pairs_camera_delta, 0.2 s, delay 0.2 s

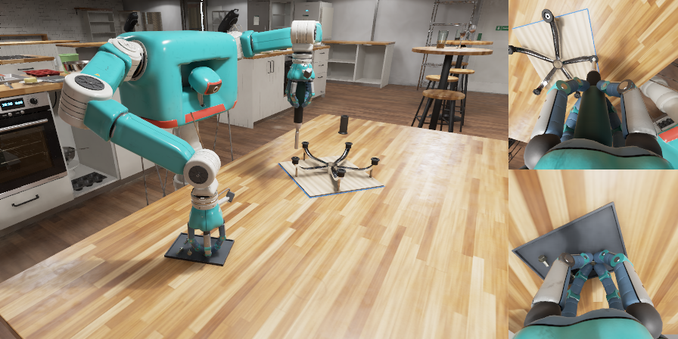R -112 192 784, 0 91 41, 16 40 -90, 7, tips 0 -10 123, 10 0 123, 0 10 123, -10 0 123. L 149 -217 1062, 0 92 40, -64 30 -70, 25, tips 0 16 122, 16 0 122, 0 -22 122, -23 0 122. Base. Camera 512, 0 -91 -41

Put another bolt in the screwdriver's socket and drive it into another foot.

R: position x=+5 y=-17 z=+8 rotation rx=+0.1 ry=-0.3 rz=-0.6 grip=-7 thumb thumb_x=+0 thumb_y=+3 thumb_z=-2 index index_x=-5 index_y=-1 index_z=-3 middle middle_x=+0 middle_y=-5 middle_z=-3 ring ring_x=+6 ring_y=-1 ring_z=-4 | L: position x=-7 y=+11 z=-4 rotation rx=-4.3 ry=+3.3 rz=+2.1 grip=-15 thumb thumb_x=-1 thumb_y=-19 thumb_z=-11 index index_x=-27 index_y=-2 index_z=-18 middle middle_x=-3 middle_y=+33 middle_z=-22 ring ring_x=+33 ring_y=-2 ring_z=-22
